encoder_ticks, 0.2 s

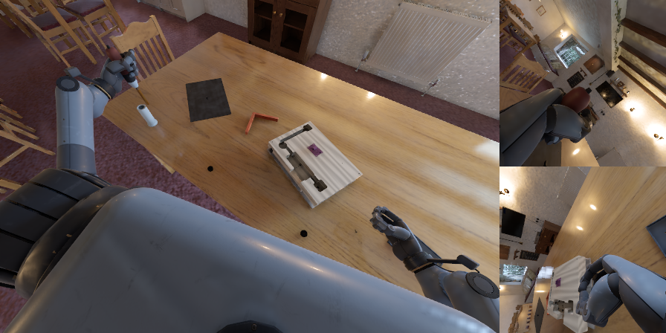R joints -49 49 11 125 125 -31 31, 359 -286 120, 35 94 1, 77 -29 -57, 0, tips 18 39 107, 24 50 109, 6 43 72, -13 41 64. L joints -12 39 41 96 109 -39 28, 525 579 310, 74 -68 4, -68 -74 -3, 0, tips 38 -58 105, 24 -36 71, 6 -35 70, -12 -31 65. Torso joints 673. Base. Head 21 62. Camera 110 24 648, 44 17 -88, 36 -93 0
1495,2600,2177,3465,3468,1692,2403,0,18,39,107,24,50,109,6,43,72,-13,41,64,1915,2488,2511,3145,3284,1600,2369,0,38,-58,105,24,-36,71,6,-35,70,-12,-31,65,673,0,0,2048,2286,2756

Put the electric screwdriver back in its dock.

1493,2599,2179,3466,3469,1691,2402,0,18,40,107,24,50,108,6,43,72,-13,41,64,1921,2522,2492,3106,3249,1689,2399,0,37,-65,102,24,-43,56,7,-43,58,-12,-41,55,672,0,0,2048,2286,2756
